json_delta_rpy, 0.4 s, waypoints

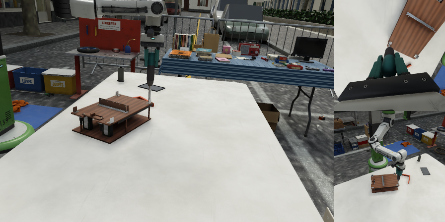R 853 -170 1022, 1 -4 -100, -96 -26 0, 32. Base. Camera 1051 -1332 1266, -9 93 -36, 99 13 7

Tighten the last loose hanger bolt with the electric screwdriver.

{"arm": {"position": {"x": -0.1, "y": 0.9, "z": -6.4}, "rotation": {"roll": -0.1, "pitch": 0.1, "yaw": -0.1}, "grip": 0.00}}
